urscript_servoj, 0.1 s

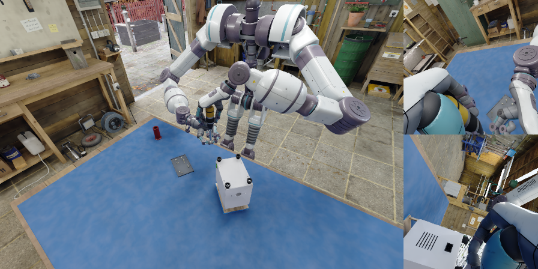R joints 35 44 -60 112 -49 26 15, 514 69 198, 68 71 -19, -70 70 12, 0, tips 25 50 133, 28 67 135, 9 56 79. L joints 57 47 -51 131 58 -78 25, 511 64 338, -1 -1 -100, -70 71 1, 27, tips 22 -32 153, 34 -78 154, 9 -81 154. Torso joints 564. Base. Camera 1087 480 843, -60 -49 -64, -60 80 -5
servoj([0.6077, 0.7706, -1.0516, 1.9490, -0.8585, 0.4588, 0.2551]) # right
rq_move(255) # right
set_thumb([0.025, 0.050, 0.133]) # right
set_index([0.028, 0.067, 0.135]) # right
set_middle([0.009, 0.056, 0.079]) # right
servoj([0.9937, 0.8261, -0.8911, 2.2911, 1.0185, -1.3620, 0.4346]) # left
rq_move(198) # left
set_thumb([0.022, -0.032, 0.153]) # left
set_index([0.034, -0.078, 0.154]) # left
set_middle([0.009, -0.081, 0.154]) # left
set_torso([0.564])
set_base([0.000, 0.000, 0.0000])

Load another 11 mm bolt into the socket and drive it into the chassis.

servoj([0.6085, 0.7715, -1.0518, 1.9508, -0.8592, 0.4575, 0.2559]) # right
rq_move(254) # right
set_thumb([0.025, 0.054, 0.131]) # right
set_index([0.029, 0.062, 0.132]) # right
set_middle([0.009, 0.055, 0.079]) # right
servoj([0.9908, 0.8199, -0.9030, 2.3078, 0.9563, -1.3900, 0.5148]) # left
rq_move(231) # left
set_thumb([0.024, -0.063, 0.143]) # left
set_index([0.031, -0.064, 0.150]) # left
set_middle([0.008, -0.065, 0.148]) # left
set_base([0.000, 0.000, -0.0002])
